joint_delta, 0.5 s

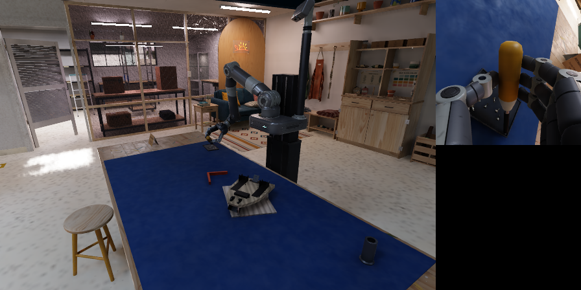R joints 77 56 -17 120 78 78 -149, 261 -457 92, 79 -14 -59, 30 -76 58, 28, tips 0 -26 175, 30 26 178, 0 26 178, -30 26 177. Torso joints 821. Base. Camera 1134 1188 690, -47 -82 -33, -86 50 -2

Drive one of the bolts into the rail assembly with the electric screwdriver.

R490487503520513495494486t500523491i500486495m500489497r500486495 B500500500
